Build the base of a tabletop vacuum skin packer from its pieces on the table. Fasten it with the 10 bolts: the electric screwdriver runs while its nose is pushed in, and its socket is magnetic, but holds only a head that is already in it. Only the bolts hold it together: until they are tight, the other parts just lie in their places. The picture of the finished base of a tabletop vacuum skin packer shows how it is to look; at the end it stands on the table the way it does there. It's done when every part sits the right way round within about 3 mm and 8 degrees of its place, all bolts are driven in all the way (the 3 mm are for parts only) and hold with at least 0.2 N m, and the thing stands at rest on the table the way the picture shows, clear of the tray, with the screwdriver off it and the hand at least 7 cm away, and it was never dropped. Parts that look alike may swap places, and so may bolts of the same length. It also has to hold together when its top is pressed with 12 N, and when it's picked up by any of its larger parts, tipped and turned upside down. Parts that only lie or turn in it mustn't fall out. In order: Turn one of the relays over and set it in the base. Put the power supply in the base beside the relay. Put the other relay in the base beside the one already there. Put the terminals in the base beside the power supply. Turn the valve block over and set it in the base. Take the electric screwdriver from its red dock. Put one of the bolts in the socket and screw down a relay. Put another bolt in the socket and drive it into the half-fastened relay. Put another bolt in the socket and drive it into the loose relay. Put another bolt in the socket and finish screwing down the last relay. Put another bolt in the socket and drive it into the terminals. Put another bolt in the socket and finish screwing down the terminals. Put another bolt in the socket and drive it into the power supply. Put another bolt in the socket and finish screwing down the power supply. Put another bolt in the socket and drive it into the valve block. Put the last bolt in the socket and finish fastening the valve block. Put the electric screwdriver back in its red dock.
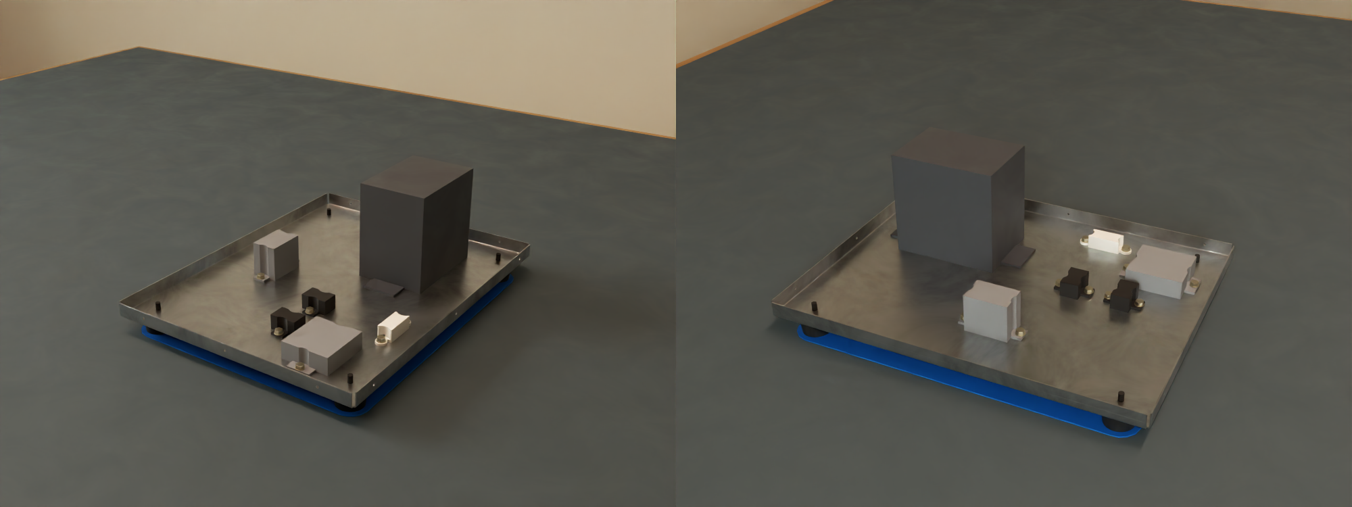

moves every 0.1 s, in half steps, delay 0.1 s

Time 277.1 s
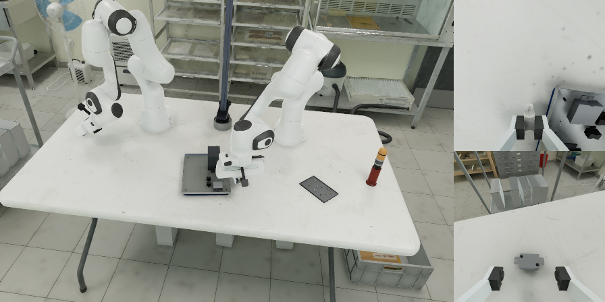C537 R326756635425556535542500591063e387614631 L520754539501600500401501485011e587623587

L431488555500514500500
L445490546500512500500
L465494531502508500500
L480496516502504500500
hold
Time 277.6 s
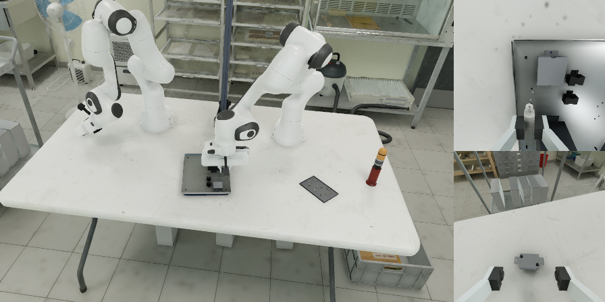C537 R326756635425556535542500591063e387614631 L507752550501600501400501494011e582622588

hold
hold
L500500500
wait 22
L500502500
L500510500
L500520498
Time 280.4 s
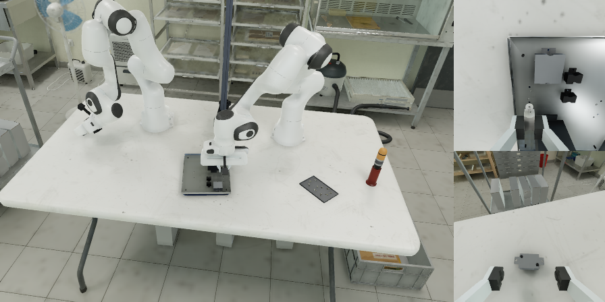C537 R326756635425556535542500591063e387614631 L507753550501600501400501495011e582623588

L500530498
L500534498
L500530498498502502500
L500520500
L500514500
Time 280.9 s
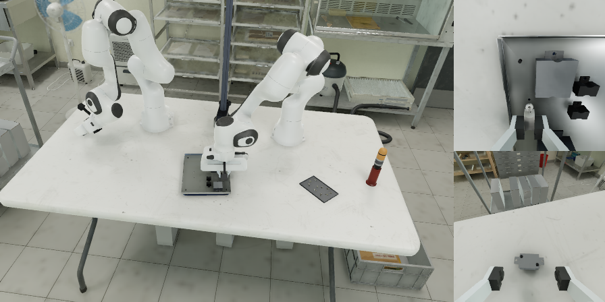C537 R326756635425556535542500591063e387614631 L507760549501600500400501495011e580627583

L500510500500500500500
L500506500
hold
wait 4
L500502500
L500504500
